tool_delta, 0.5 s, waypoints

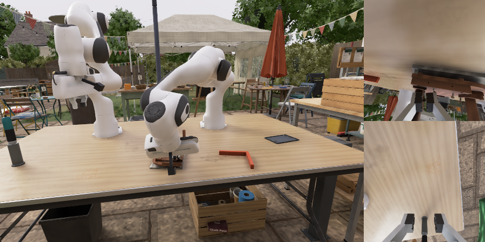R -401 110 731, 0 100 0, -14 0 -99, 30. L -33 332 712, 18 80 57, -98 15 10, 6. Camera 380, -1 25 97, 100 3 0

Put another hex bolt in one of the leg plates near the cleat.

R500501500 L501500501500501501494
